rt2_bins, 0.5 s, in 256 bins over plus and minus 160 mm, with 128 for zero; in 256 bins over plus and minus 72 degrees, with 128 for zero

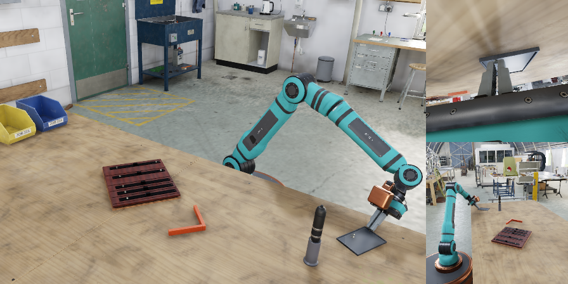R 406 728 24, 64 -28 -71, 40 91 0, 5. Base. Camera 1671 808 858, -77 -47 -43, -54 84 5

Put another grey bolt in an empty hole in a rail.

0 134 99 168 129 132 136 242 128 128 128
